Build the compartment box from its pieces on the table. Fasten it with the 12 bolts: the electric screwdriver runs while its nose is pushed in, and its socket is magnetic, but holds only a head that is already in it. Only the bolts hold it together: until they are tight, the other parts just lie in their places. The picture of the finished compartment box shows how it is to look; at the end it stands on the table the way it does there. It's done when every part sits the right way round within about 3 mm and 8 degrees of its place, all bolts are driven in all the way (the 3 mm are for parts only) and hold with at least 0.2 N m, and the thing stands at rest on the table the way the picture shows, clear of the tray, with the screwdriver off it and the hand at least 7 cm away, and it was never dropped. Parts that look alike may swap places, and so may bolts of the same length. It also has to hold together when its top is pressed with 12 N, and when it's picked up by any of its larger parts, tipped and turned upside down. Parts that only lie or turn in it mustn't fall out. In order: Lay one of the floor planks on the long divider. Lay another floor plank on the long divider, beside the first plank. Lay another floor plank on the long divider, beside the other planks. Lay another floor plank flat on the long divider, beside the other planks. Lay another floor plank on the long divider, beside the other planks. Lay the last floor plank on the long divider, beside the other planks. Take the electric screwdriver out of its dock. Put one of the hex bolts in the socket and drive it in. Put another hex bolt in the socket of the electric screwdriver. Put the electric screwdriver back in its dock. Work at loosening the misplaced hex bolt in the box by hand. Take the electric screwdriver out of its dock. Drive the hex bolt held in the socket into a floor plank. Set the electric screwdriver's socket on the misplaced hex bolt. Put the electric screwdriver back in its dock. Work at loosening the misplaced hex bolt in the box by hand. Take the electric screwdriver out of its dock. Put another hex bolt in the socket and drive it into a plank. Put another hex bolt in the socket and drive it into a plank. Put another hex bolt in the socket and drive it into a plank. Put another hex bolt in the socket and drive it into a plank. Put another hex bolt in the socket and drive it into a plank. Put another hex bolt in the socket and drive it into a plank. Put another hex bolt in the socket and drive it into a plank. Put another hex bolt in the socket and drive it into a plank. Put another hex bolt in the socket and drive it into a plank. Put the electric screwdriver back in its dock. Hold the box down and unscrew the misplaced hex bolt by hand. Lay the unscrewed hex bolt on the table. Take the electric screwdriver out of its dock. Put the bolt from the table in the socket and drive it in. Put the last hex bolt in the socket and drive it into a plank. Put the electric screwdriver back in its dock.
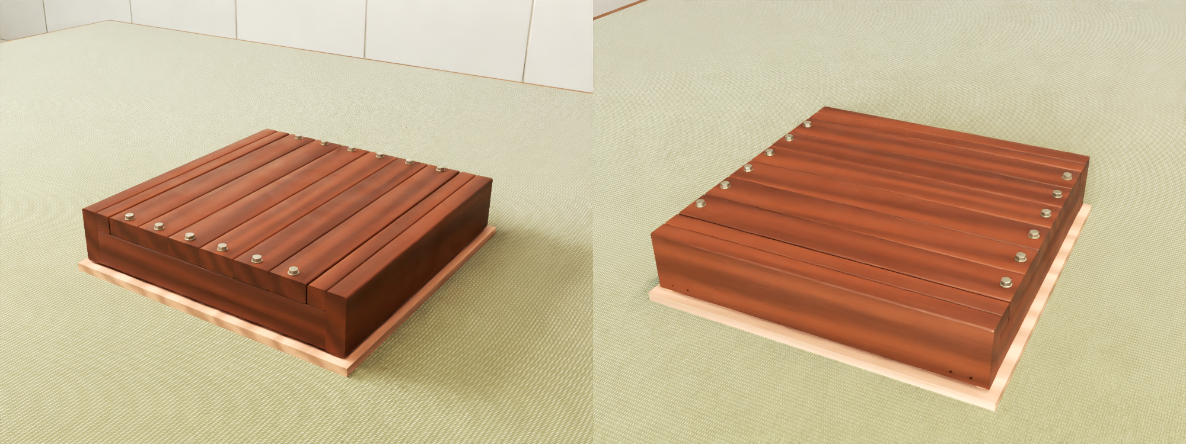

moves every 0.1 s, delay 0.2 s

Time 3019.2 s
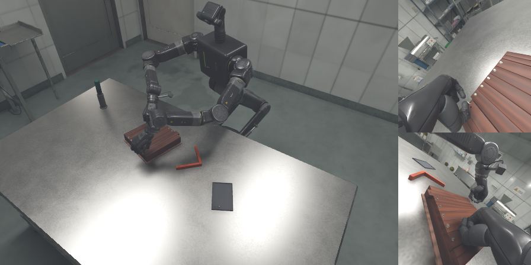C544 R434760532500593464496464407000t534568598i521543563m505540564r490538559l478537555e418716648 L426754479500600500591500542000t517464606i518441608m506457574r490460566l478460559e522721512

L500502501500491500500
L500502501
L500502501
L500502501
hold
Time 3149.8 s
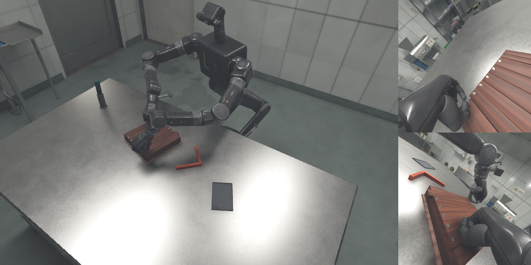C544 R433760532500593464496464407000t534568598i521543563m505540564r490538559l478537555e418716648 L426755479500600499591500541000t517463606i519447608m507455563r489457556l478459551e524718509

L500501501500481499500
L499501501500481499500
L499501501500480499500
L499500502500480500500
L500500502500481500500
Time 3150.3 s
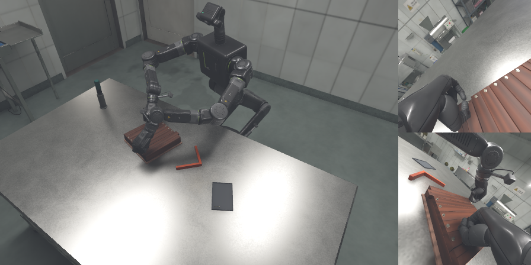C544 R434760532500593464496464407000t534568598i521543563m505540564r490538559l478537555e418716648 L427755479500600500572500569000t517463606i519447608m507455563r489457556l478459551e521718511

L500500501500481499500
L499501501500481499500e485494508
L499501501500480499500
L500501501500480499500
L500501501500481499500
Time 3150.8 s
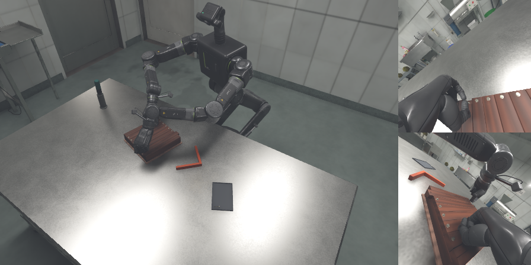C544 R433760532500593464496464407000t534568598i521543563m505540564r490538559l478537555e418716648 L427755479500600500544500590000t517462606i519446608m507455563r489457556l478459551e515717514

L500500501500481500500
L500500501501480500500
L499500501501480499500
L499500501500480499500
L499500501500481499500
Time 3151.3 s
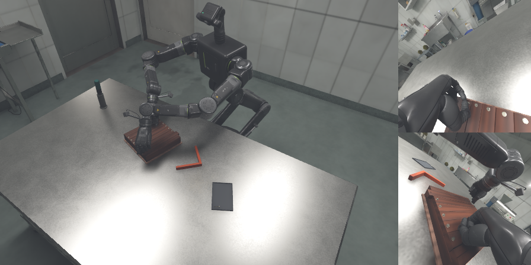C544 R433760532500593464495464407000t534568598i521543563m505540564r490538559l478537555e418716648 L428755479500600500511500599000t518462606i519446608m507455563r489457556l478459551e507715519

Rt498488510 L500501501500481500500
L500501501500484500500
L500501501500490499500
hold
hold
